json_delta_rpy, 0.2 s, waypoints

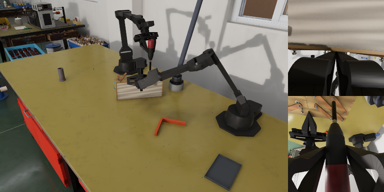R 178 -72 283, 19 70 -69, -96 28 1, 36. L 273 -65 135, -57 -76 -31, 80 -60 -1, 0. Camera 1002 781 664, -58 -64 -50, -74 67 1

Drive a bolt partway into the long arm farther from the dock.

{"right": {"position": {"x": -0.1, "y": -0.2, "z": -1.4}, "rotation": {"roll": -0.1, "pitch": 0.1, "yaw": -0.4}, "grip": 0.39}, "left": {"position": {"x": 0.6, "y": 0.3, "z": 0.0}, "rotation": {"roll": 0.6, "pitch": -0.5, "yaw": 0.2}}}
